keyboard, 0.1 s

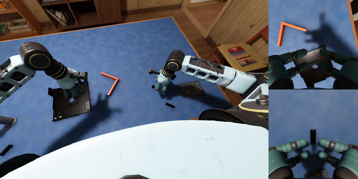R 149 561 308, -12 99 2, 17 0 99, 25, tips 19 -21 109, 19 21 109, -19 21 109, -19 -21 109. L -245 450 220, 21 98 -3, -11 0 -99, 26, tips 19 21 109, 19 -21 109, -19 -21 109, -19 21 109. Base. Camera 1360, 0 90 44, 100 0 0

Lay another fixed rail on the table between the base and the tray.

R> a7 f5 w1 L> x1
